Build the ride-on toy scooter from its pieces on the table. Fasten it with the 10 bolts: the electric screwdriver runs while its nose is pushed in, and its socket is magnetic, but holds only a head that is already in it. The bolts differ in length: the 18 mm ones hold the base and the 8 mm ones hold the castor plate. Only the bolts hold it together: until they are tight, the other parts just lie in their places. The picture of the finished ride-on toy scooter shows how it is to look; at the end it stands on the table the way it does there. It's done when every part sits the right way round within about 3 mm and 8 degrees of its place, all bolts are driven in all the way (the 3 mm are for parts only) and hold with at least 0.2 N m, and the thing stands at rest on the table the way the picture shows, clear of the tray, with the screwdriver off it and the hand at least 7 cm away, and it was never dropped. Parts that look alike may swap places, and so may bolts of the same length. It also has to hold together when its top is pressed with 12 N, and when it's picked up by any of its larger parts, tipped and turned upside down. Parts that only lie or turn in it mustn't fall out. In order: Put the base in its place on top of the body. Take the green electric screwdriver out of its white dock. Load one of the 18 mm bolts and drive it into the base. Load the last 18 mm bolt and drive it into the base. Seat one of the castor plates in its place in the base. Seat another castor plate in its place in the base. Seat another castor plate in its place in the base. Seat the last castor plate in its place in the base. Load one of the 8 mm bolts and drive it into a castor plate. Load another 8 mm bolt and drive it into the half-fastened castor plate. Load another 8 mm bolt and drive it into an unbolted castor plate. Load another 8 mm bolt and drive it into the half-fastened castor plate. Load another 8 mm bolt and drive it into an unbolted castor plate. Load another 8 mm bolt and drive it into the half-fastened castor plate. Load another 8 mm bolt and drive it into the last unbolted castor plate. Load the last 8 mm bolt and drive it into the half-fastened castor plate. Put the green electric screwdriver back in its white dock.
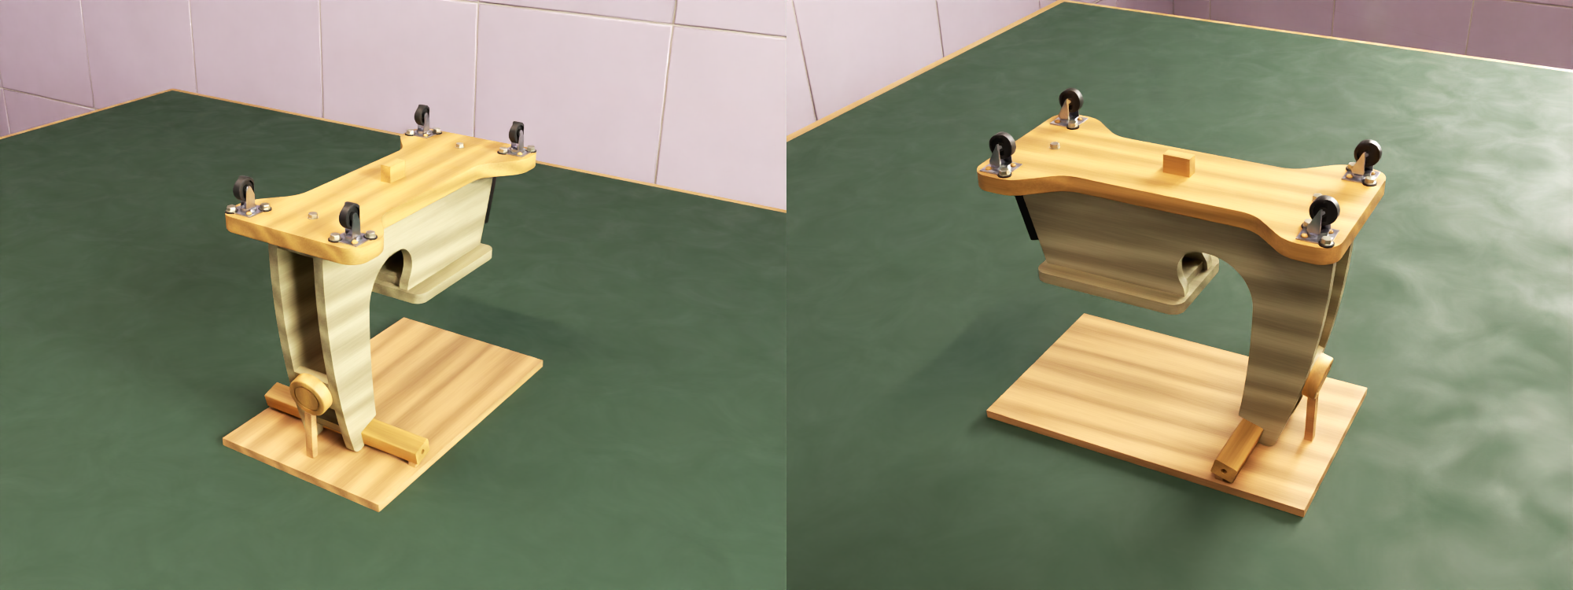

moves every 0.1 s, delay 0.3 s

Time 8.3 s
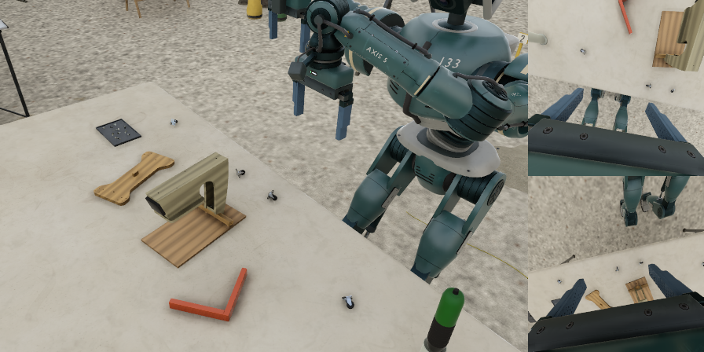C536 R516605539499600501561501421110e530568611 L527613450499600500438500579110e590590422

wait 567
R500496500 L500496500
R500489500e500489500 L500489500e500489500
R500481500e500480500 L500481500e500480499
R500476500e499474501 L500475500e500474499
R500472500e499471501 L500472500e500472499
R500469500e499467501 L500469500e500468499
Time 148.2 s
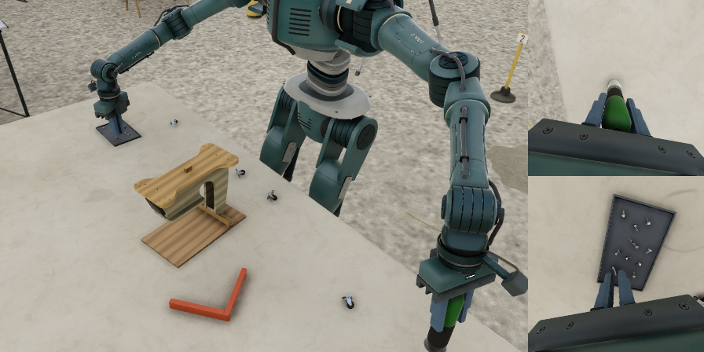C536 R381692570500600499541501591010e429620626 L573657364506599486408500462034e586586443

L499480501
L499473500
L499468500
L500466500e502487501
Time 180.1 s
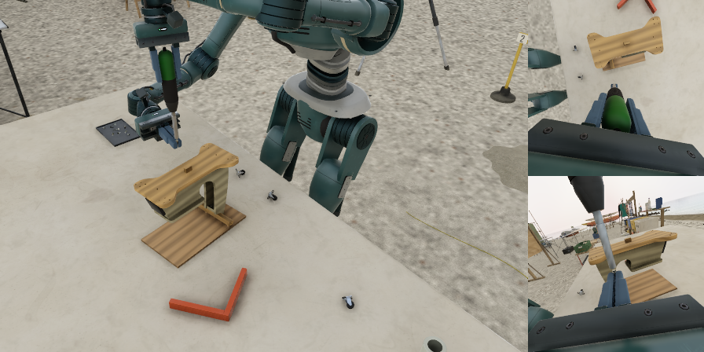C536 R445655498561513422421502438002e450645605 L444611496506599486408500462034e508560468

R500496501
R500495501
R501495500
R501494499
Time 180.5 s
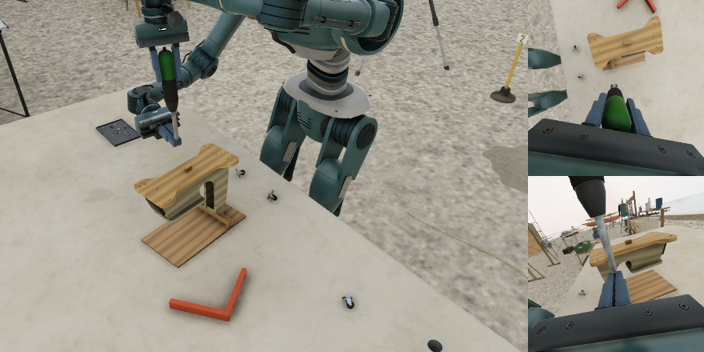C536 R445654498561513422421502439002e450645606 L444611496506599486408500462034e508560468

R500494500
hold
R500496500
hold
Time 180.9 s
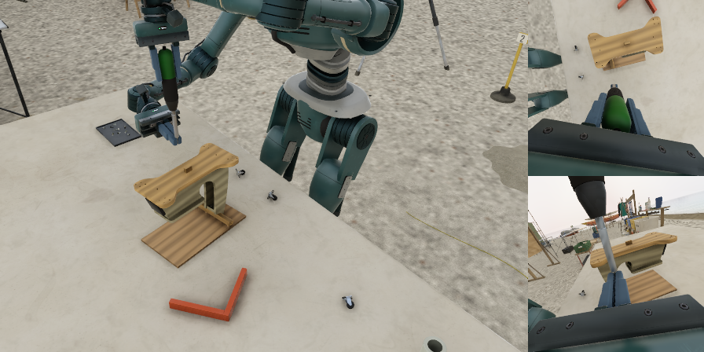C536 R446652498561514422421502439002e450645606 L444611496506599486408500462034e508560468

hold
R500500500
R500503500
R501504500
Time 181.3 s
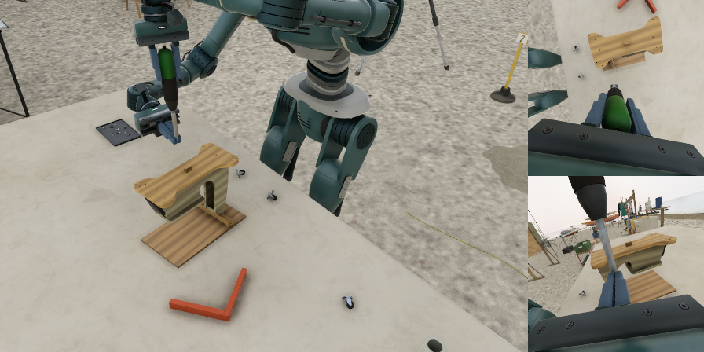C536 R445652498561514422421502439001e449645606 L444610496506599486408500462034e508559468

hold
hold
L500499500
hold
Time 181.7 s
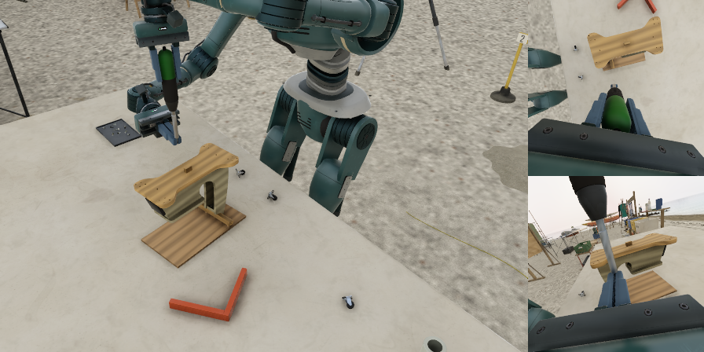C536 R446653498561513422421501438002e450645606 L444611496506599486408500462034e508560468

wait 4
R500501500500500500514
R500501500500500500513
hold
hold
R499500502
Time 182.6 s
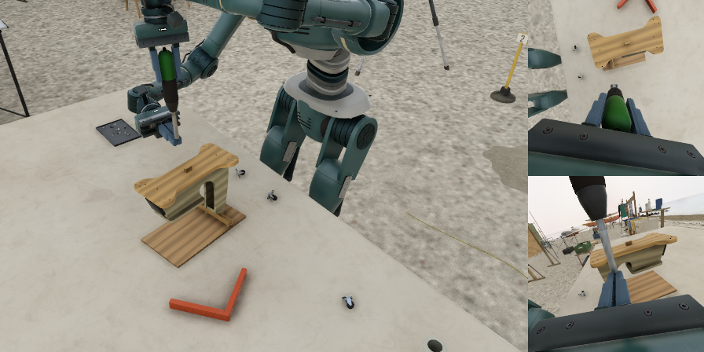C536 R446653498561513422421502439007e450645606 L444611496506599486408500462034e508560468

R497500504
R495501506
R494501507
R495501505
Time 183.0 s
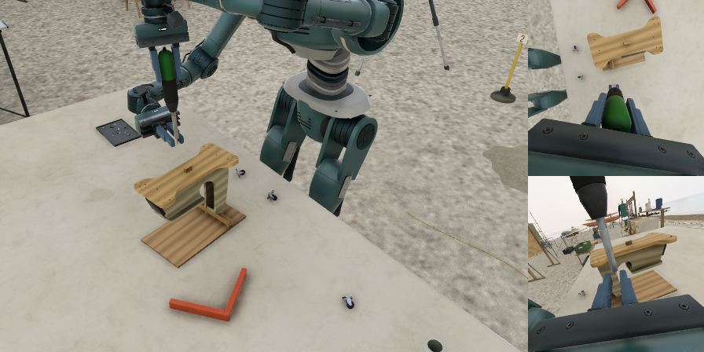C536 R445653498561513422421502439015e450645606 L444611496506599486408500462034e508560468

R498500502
hold
hold
hold
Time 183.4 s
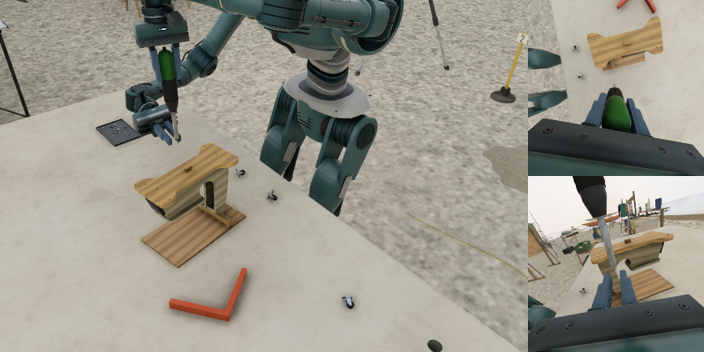C536 R443654501561513422421502439015e449645607 L444611496506599486408500462034e508560468

hold
hold
hold
hold
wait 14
